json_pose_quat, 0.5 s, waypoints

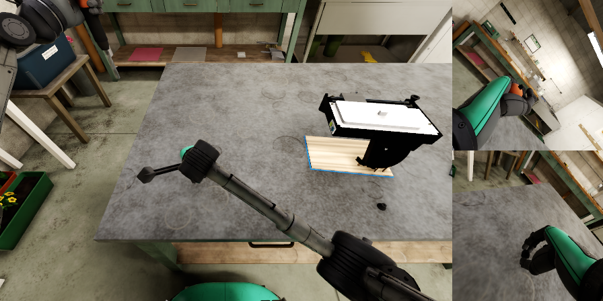R 443 91 54, 0 1 -100, 95 30 0, 18, tips 15 31 124, 23 63 125, 6 64 125, -10 41 62, -22 40 56. L 690 248 446, 49 -87 8, -86 -50 -8, 0, tips 36 -63 103, 19 -36 70, 6 -35 70, -9 -32 64, -22 -32 59. Base. Camera 137 -1 531, 64 -1 -77, -1 -100 0
{"right": {"position": [0.443, 0.091, 0.054], "rotation": [0.001, -0.592, -0.806, -0.003], "gripper": 0.018, "thumb": [0.015, 0.031, 0.124], "index": [0.023, 0.063, 0.125], "middle": [0.006, 0.064, 0.125], "ring": [-0.010, 0.041, 0.062], "little": [-0.022, 0.040, 0.056]}, "left": {"position": [0.690, 0.248, 0.446], "rotation": [0.344, 0.571, -0.363, 0.651], "gripper": 0.000, "thumb": [0.036, -0.063, 0.103], "index": [0.019, -0.036, 0.070], "middle": [0.006, -0.035, 0.070], "ring": [-0.009, -0.032, 0.064], "little": [-0.022, -0.032, 0.059]}, "base": [0.000, 0.000, 0.000]}

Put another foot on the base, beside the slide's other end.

{"right": {"position": [0.454, 0.081, 0.077], "rotation": [0.001, -0.587, -0.810, -0.003], "gripper": 0.014, "thumb": [0.015, 0.033, 0.124], "middle": [0.006, 0.062, 0.125]}, "left": {"position": [0.690, 0.248, 0.447], "rotation": [0.343, 0.572, -0.365, 0.650], "thumb": [0.034, -0.065, 0.102], "index": [0.022, -0.047, 0.058], "middle": [0.006, -0.043, 0.056], "ring": [-0.008, -0.044, 0.054], "little": [-0.022, -0.040, 0.049]}}
